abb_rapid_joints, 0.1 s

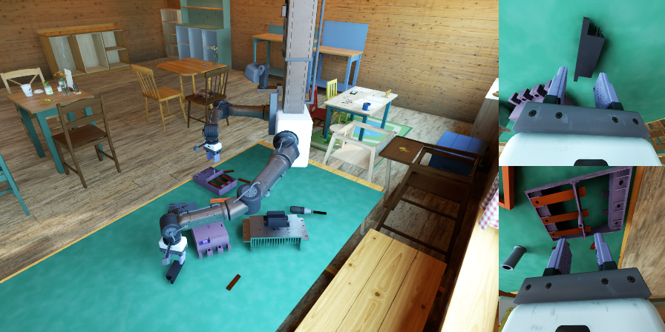R joints 93 8 -89 100 93 -91 -138, 434 72 175, 0 0 -100, 77 -64 0, 40. L joints 69 64 -65 45 80 -87 57, 514 702 73, 0 0 -100, 98 -21 0, 46. Torso joints 225. Base. Camera 203 1525 1024, 2 -85 -53, -100 -2 0
T_ROB_R: MoveAbsJ [92.6,7.9,-89.1,100.1,92.6,-90.7,-137.8], vmax, fine, tool0;
T_ROB_R: g_MoveTo 40.4;
T_ROB_L: MoveAbsJ [68.7,64.1,-65.3,45.2,79.6,-87.5,57.4], vmax, fine, tool0;
T_ROB_L: g_MoveTo 46.0;
Set_torso [225.4];
Set_base [0.0,0.0,0.0];

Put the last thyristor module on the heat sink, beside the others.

T_ROB_L: MoveAbsJ [70.7,60.1,-65.6,36.4,78.1,-87.0,52.7], vmax, fine, tool0;
